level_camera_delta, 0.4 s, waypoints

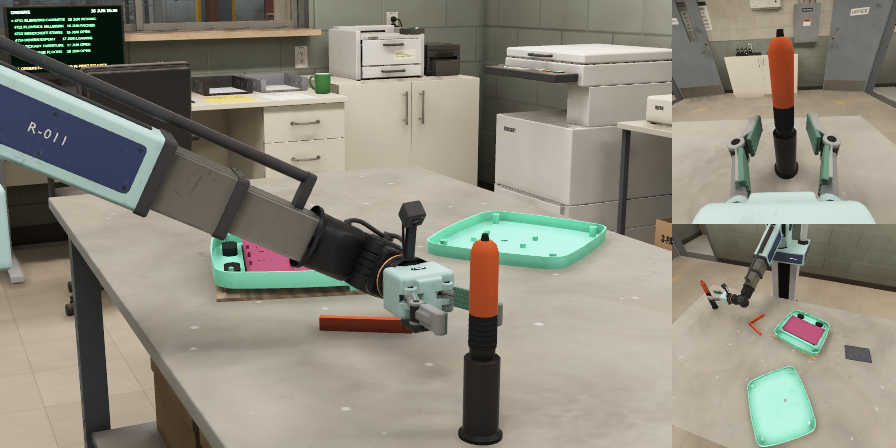R 137 348 1011, 40 0 -92, -92 0 -40, 57. Base. Camera 473, 0 23 97, 100 1 0

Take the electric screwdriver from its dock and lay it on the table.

R512500470500500500500 B500500500
